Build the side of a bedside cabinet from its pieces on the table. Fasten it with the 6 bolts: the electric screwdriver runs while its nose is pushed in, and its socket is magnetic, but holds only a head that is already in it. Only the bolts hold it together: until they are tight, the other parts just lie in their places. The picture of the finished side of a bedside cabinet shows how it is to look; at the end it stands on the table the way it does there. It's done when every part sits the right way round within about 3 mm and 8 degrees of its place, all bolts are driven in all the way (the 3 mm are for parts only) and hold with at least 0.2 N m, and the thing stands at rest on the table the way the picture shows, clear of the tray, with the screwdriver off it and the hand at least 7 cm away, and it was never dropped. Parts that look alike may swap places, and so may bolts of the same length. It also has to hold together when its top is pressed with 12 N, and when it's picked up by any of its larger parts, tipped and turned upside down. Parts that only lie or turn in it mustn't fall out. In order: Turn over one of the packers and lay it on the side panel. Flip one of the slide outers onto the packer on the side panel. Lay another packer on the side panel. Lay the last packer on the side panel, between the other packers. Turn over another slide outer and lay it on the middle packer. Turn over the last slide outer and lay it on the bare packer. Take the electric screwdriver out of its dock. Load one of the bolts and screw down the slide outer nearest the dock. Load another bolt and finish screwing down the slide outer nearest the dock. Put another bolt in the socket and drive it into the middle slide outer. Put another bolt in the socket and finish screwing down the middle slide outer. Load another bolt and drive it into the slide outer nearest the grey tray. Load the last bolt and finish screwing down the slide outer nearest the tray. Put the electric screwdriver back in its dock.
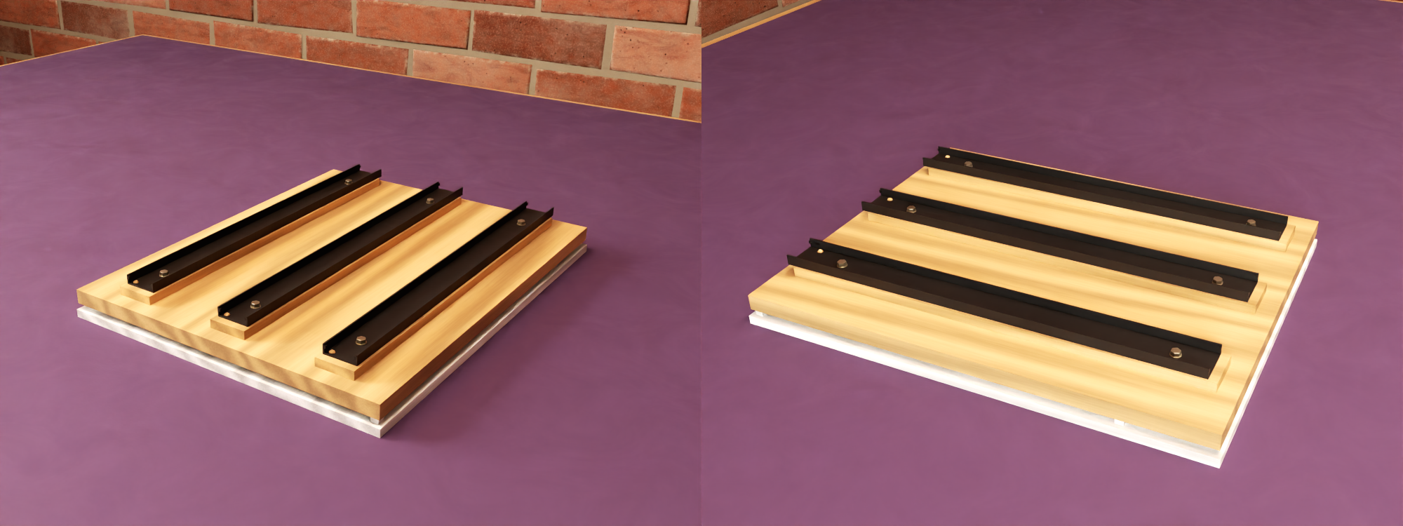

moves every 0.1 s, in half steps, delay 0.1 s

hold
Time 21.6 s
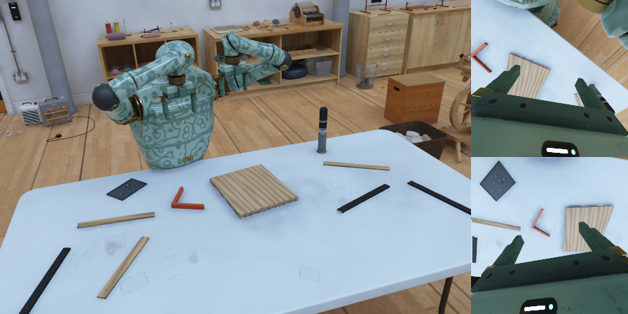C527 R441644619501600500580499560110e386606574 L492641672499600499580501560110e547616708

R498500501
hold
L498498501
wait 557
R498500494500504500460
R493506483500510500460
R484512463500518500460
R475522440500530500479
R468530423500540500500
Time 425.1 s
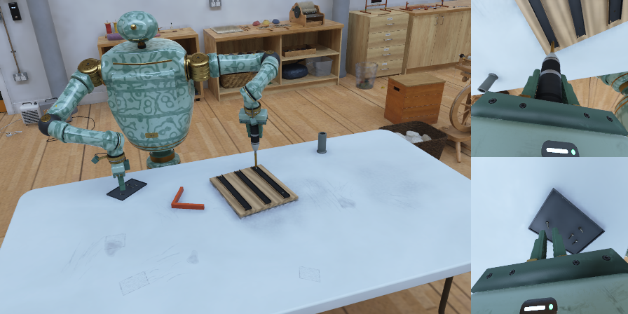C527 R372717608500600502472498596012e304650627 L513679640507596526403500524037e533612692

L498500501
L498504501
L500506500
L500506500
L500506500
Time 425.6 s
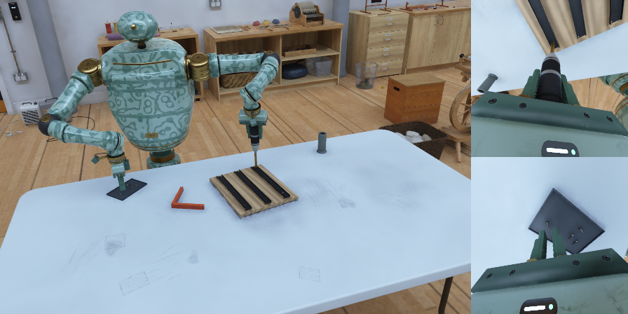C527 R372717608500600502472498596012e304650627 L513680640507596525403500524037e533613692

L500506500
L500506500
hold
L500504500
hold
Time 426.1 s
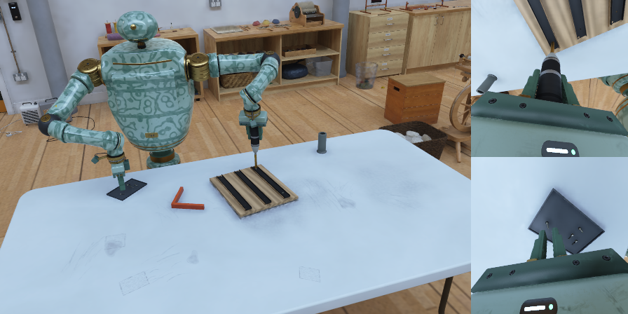C527 R372717608501600502472498596012e304650627 L513681640507596526403500524037e533613692

L501506502
hold
hold
hold
L500504500
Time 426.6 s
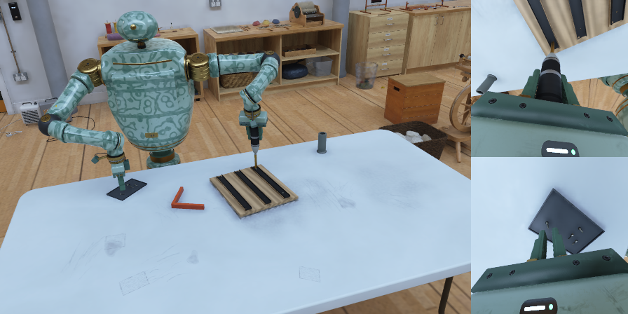C527 R372717608501600502472498596012e304650627 L513681640507596526403500524037e533613692

L500506500
hold
hold
hold
hold
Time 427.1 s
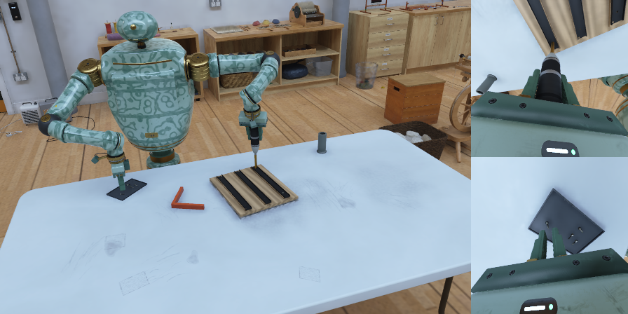C527 R372717608501600502472498596012e304650627 L513682640507596526403501524037e533613691

Le499484496
hold
L501506502
L500508500
hold
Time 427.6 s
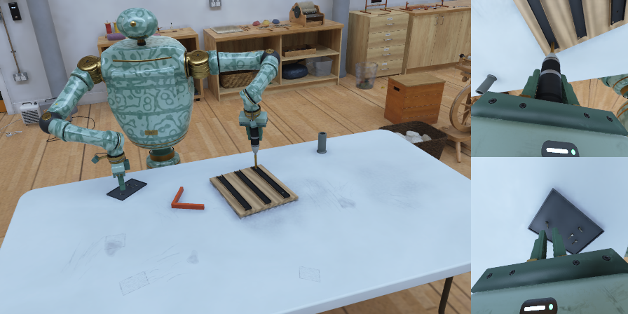C527 R372717608501600502471498596012e304648629 L513682640507597525403501524037e533611691

hold
L501506502
hold
hold
hold
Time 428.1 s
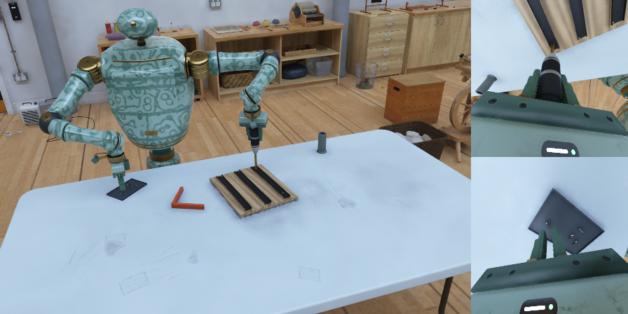C527 R372717608501600502472498596012e304648628 L513682640507596526403501524037e533611691

hold
hold
L500506500
hold
hold
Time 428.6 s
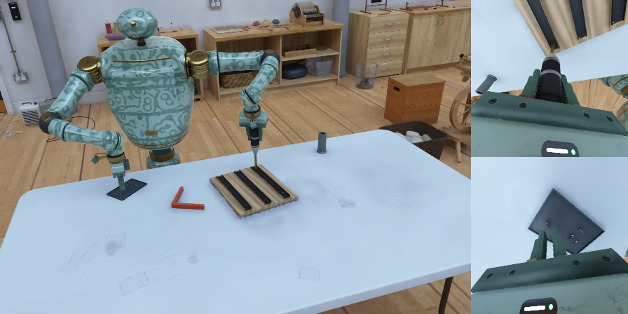C527 R372717608501600502472498596012e304648628 L513682640507596526403501524037e533611691

hold
hold
L500506500
hold
hold
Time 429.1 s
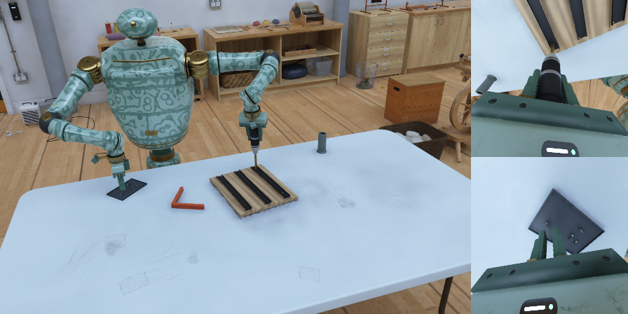C527 R372717608501600502472498596012e304648628 L513682640507596526403501524037e533611691

hold
hold
L501506502
hold
hold
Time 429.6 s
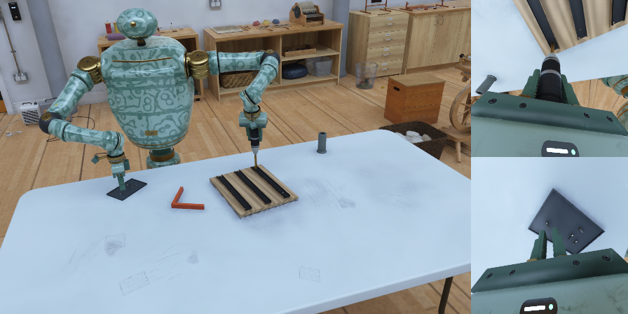C527 R372717608501600502472498596012e304648628 L513683640507596526403501524037e533611691

hold
hold
L500506500
hold
hold
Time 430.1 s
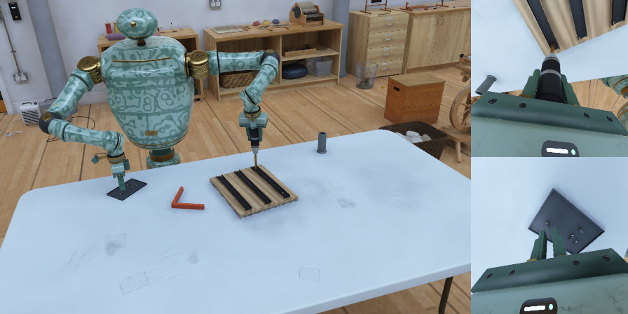C527 R372717608501600502472498596012e304648628 L513683640507596526403501524037e533611691

hold
hold
hold
L500506500
hold
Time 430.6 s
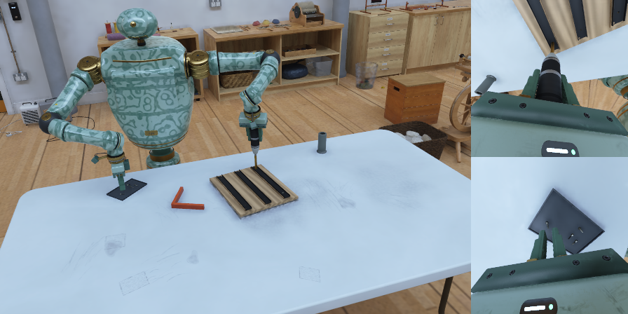C527 R372717608501600502472498596012e304648628 L513683640507596526403501523037e533611691

hold
hold
hold
hold
hold
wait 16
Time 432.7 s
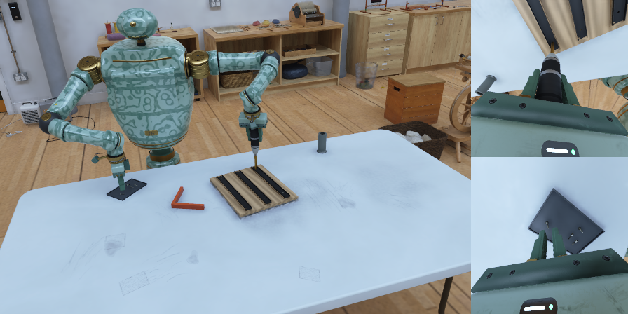C527 R372717608501600502472498596012e304648628 L513683640507596526403501524037e533611691

hold
hold
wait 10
R500504500498502501500
R500514500498506501500
R503522500500508500500e504504499
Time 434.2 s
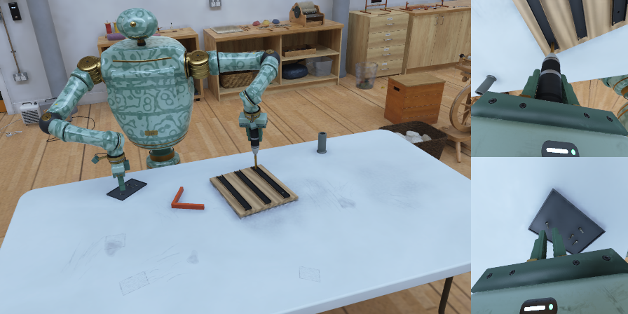C527 R372717608500600501473499596012e304648629 L513683640507596526403501524037e533611691

R502526499499506498500
R502524496499504498500e506504501
R502520499
R500510500
hold
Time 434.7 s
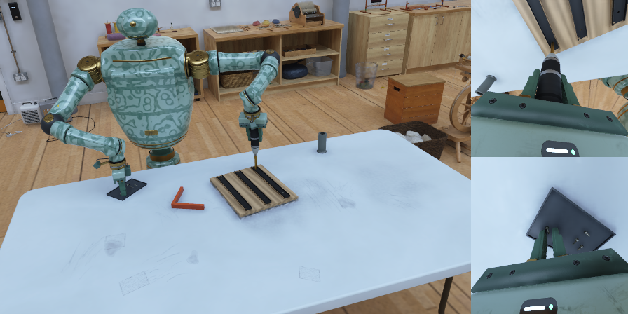C527 R372724608501600501477499597012e306650629 L513683640507596526403501524037e533611691

R500502500
R500502500500500500487
hold
hold
hold
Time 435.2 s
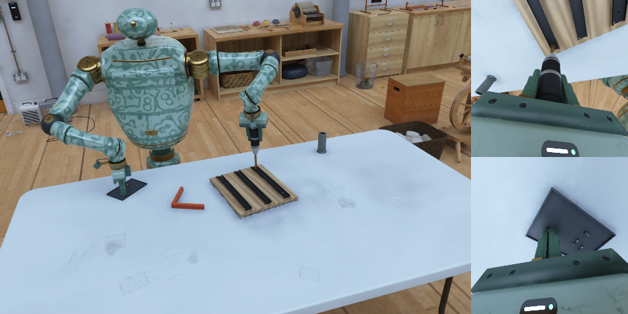C527 R372724608501600501477499597001e305650629 L513683640507596526403501524037e533611691

hold
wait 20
R501496502 L500498500
R503488500500498500500 L500488500
R513476501498486497500 L497476500
R523470501497470492500 L495462496500502503500
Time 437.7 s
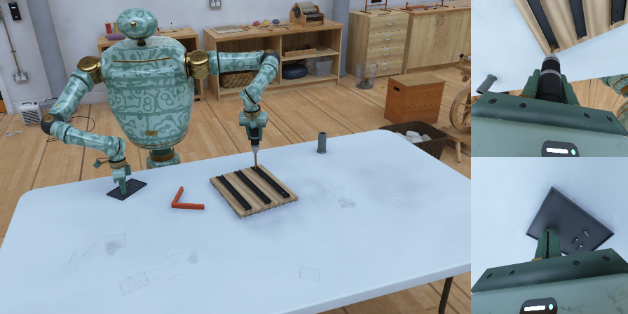C527 R373722608501600501475500597001e305650629 L513682640507596526403501524037e533611691

R537470504495452486500 L478452486499508508500
R552474505495436482500 L457452474499514516500
R558478503491428480500 L434460458499522523500
R560480502486426480500 L417470448499528530500
R560482502483426480500 L409478444496530532500
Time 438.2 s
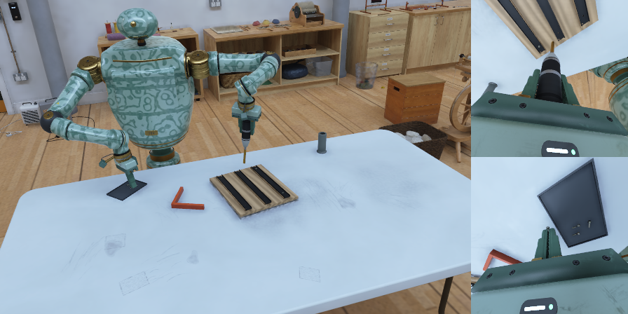C527 R384715608516599499430512570001e307646626 L502671632497597525408488536037e533612686

R559484505482426481500 L407486441494532533500
R558486503479426481500 L404492440492532535500
R559486500476428480500 L403494441491530533500
R562484501472430481500 L405498445489528532500
R560484502469430480500e519492489 L410502448487528531500
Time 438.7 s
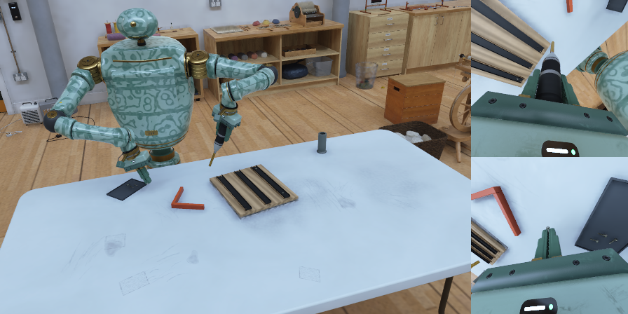C527 R400711608535594498406535505001e312645624 L476668616474594523430465562037e528620667

R558486503466430480500 L428504460488522525500e476520456
R558488503465432481500 L452502473491514519500
R559490505460434482500 L475500486495508511500
R561492504457436481500 L492500496
R560492502456438482500
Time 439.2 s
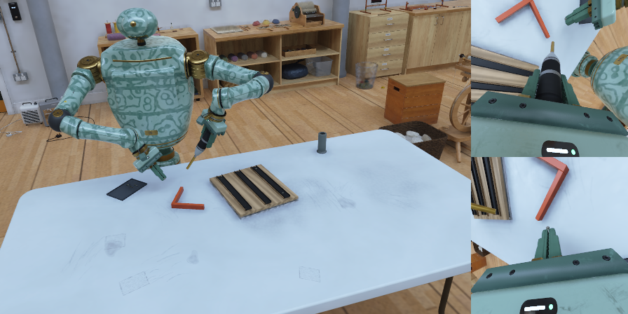C527 R417709608553585496433539437001e318643621 L462669608462590522447459574037e523625656

R557492501453440482500
R554494504451442483500e529494492
R554494504451446483500
R544496503461458486500
R528498502473472490500
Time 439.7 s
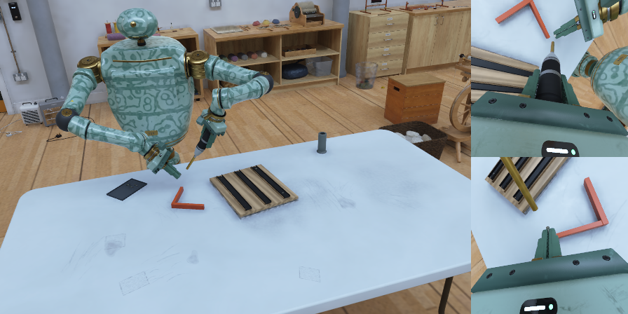C527 R433707607568573494482509402001e327642619 L462669608462590522447460574037e523626656

R514498502485484496500
hold
hold
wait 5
R500498500499500498500
hold
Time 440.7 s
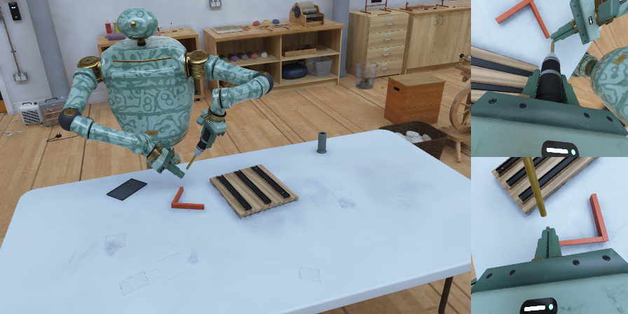C527 R436707607571570494492500400001e330642619 L462669608462590522447460574037e523626656

hold
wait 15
L498500501
L494508502
L491516501
L490516500
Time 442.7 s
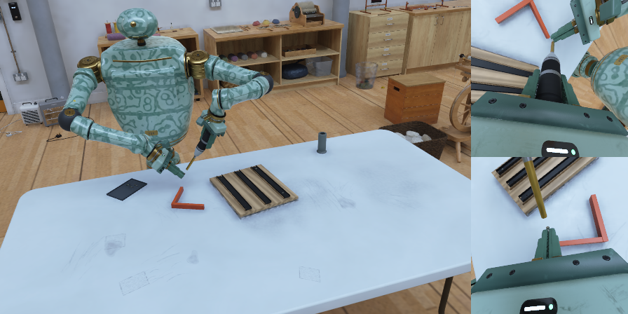C527 R436707607571570494492500400001e329642619 L462671608462590522447459574037e522626656

L491510501
R498498501 L494504502
hold
hold
hold
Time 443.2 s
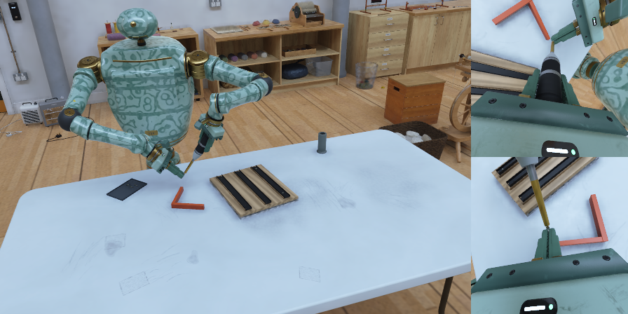C527 R435707607571570494492500400001e329642619 L460674608462590522447460574037e522628655

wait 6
L500496500498500501500
L498498501492510503500
L497502502484524501500
L496504501480530502500
L496502498478532503500
L499502498480532502500
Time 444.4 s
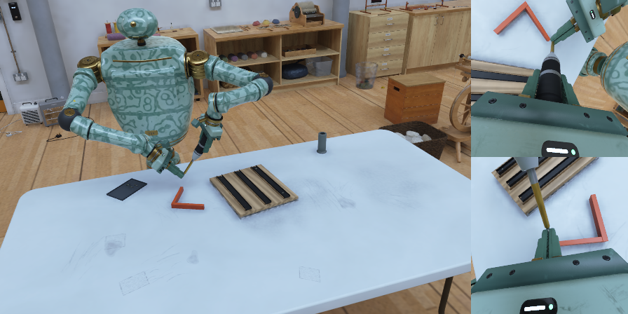C527 R435707607571570494492500400001e329642619 L459675608464592518459467585037e522628656

L502502499480530502500
R501496502 L502498503493510500500
L499496506510484500500
L495496506520472498500
L492496503523468498500
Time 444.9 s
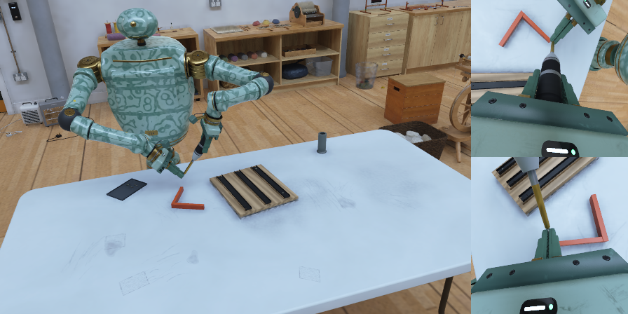C527 R436707607571570494492500400001e329642619 L460675608465593514470475592037e523627657

L494496502522468499500
L496496501522468499500
L497498500522468499500
L497498500522468499500
L498498501520468501500
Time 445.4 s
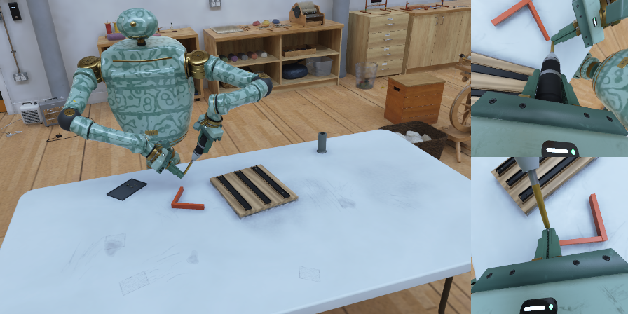C527 R435707607571570494492500400001e329642619 L459675608462590523445458572037e521628654

L498498504520468501500
L496496505522468499500
L495496503520466498500
L497496502520466498500
L497496502522468499500
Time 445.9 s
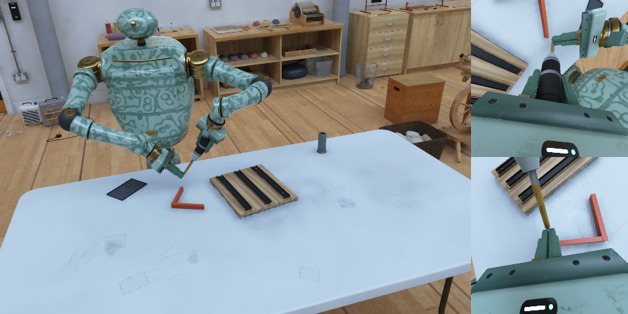C527 R435707607571570494492500400001e329642619 L458674609456585528427447543037e521630654

L497496502522468499500
L496496501522468499500
L497496500522468499500
L497496500519470499500
L498496501512480499500
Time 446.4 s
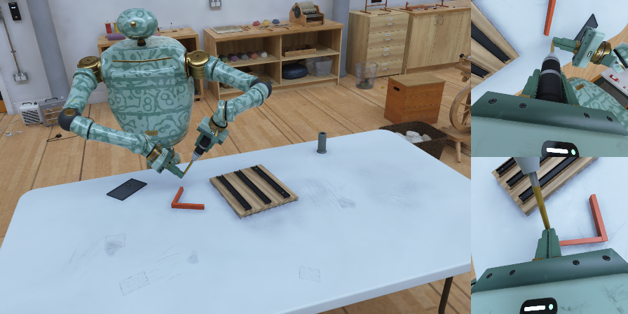C527 R435706607571570494492500400001e329642619 L458674609448579531418443508037e521632655

L498498501504492499500
hold
hold
hold
hold
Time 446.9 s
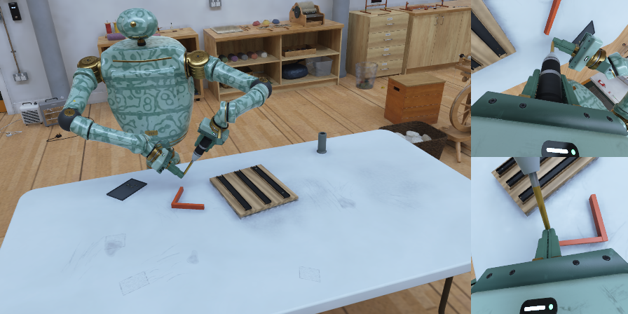C527 R435707607571570494492500400000e329642619 L457674609445578531418443497037e521632656

L500498500498498501500
hold
hold
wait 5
R501500502500500500514
R501500502500500500511
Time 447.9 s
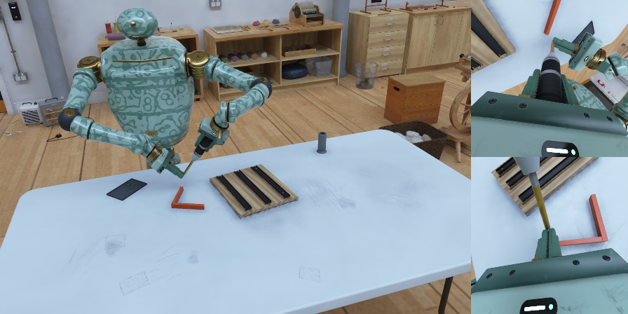C527 R435707607571570494492500400001e329642619 L458674609445578531418443497037e521632656

L498496501
hold
R496496501 L501494502
R490490502 L504492499
R481484504503504500500 L509486499
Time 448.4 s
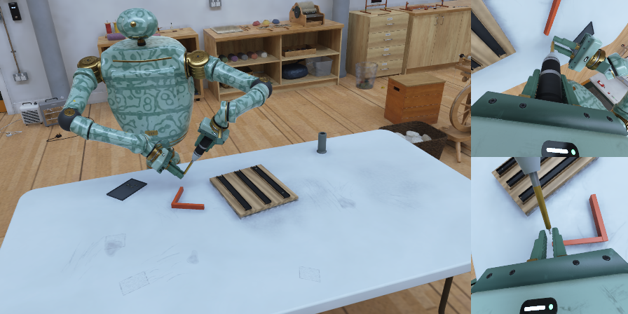C527 R435706607571570494492500400012e329642619 L458674609445578530418443497037e521632656

R466480507510510503500 L514478500
R452480512520520508503 L524474496499502496500
R444486515532534514500e461488500 L543474485498504490500
R441494517541546520495 L564476472496508483500
R438498519544552521500 L586480459494510477500
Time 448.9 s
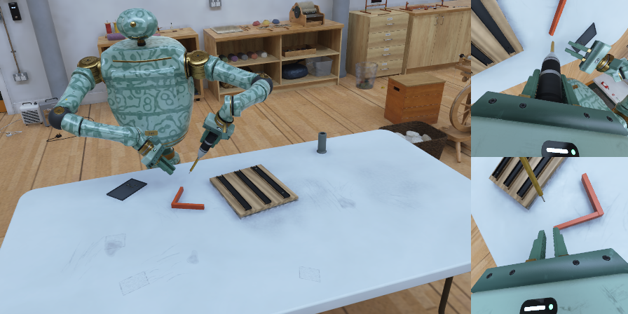C527 R423702610564576494472516406013e320640619 L466669606450581530415448499037e522629656

R437502522544556521500 L596484449493512473500
R438504519543560523500 L597488447493512469500
R437508518540562523500 L598494448493512469500
R438510519536564524500e480496507 L601496449493514469500
R437510522533564523500 L602500450493514469500
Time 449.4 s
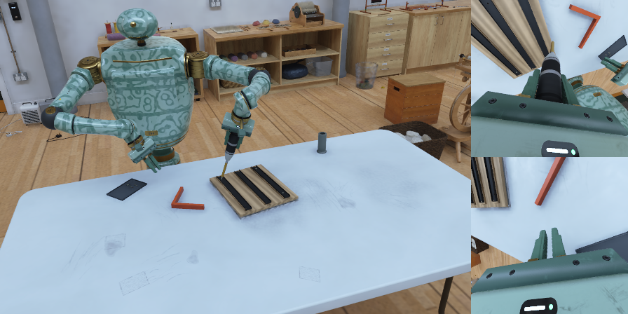C527 R406703616545589496424536446010e312640621 L492666593476592530405471511037e519619648

R436510520529566524500 L603504448493514469500
R435514519527568525500 L595512451494512470500
R437514518524570524500 L578518458493510473500
R436514520520570525500 L555526471495508479500
R432516521517570525500 L531528485498506490500
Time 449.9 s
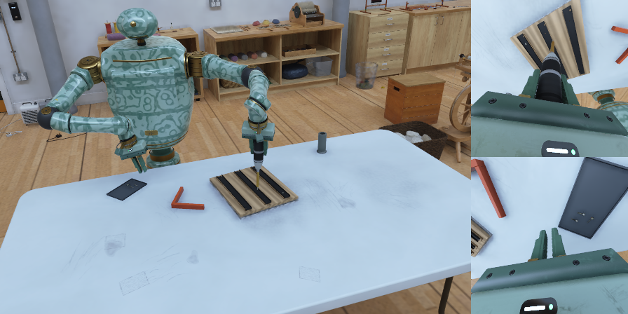C527 R389706622523597498403523511010e306641624 L516670581503596526403497522037e512614639

R433518523514568524500 L514524495499504496500
R438522519510566525500e489506505 L504516499
R450526516508556521500 L501506502499500498500
R466530511503538515500
R480532509501522509500
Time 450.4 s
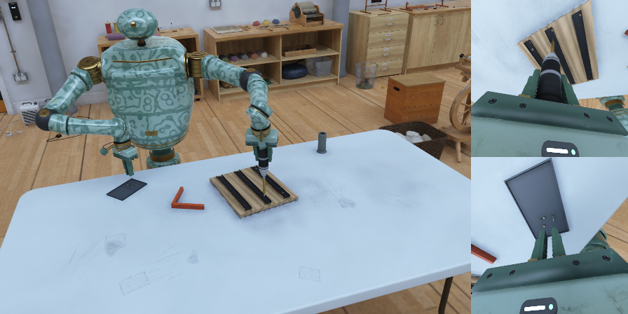C527 R375712627503600501424501564010e302643627 L519675579507596526403500525037e510617637

R489526505
R497516502
hold
R501502502500500500500
hold
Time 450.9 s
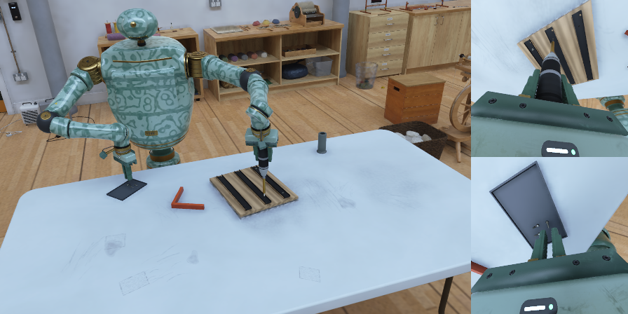C527 R373717628500600501428499569010e302647628 L519675579507596526403500524037e510616637

hold
hold
hold
R498498501
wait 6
L500498500
L500504500
L500506500
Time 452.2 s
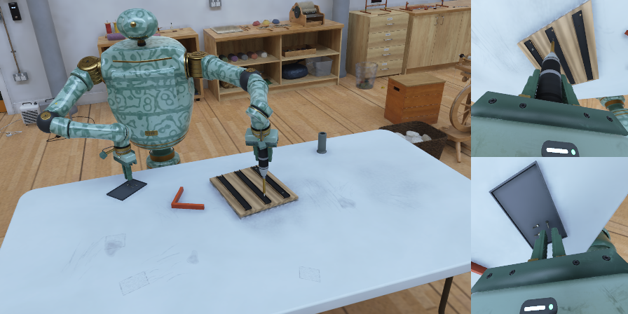C527 R373717628500600502428499569010e302647628 L519676579507596526403500524037e510617637

L500506500
L500504500
hold
L498498501
L498500501
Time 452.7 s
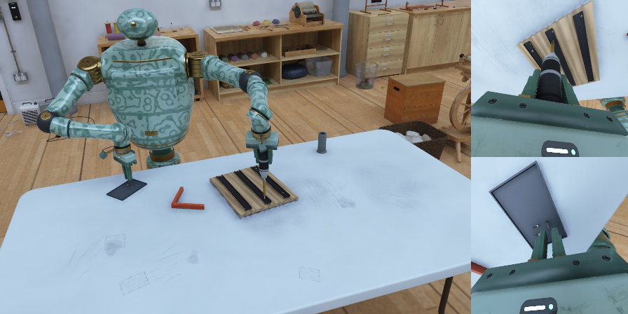C527 R373717628500600502428499569010e302647628 L519678579507596526403500524037e510618636

L498502501
hold
hold
hold
hold
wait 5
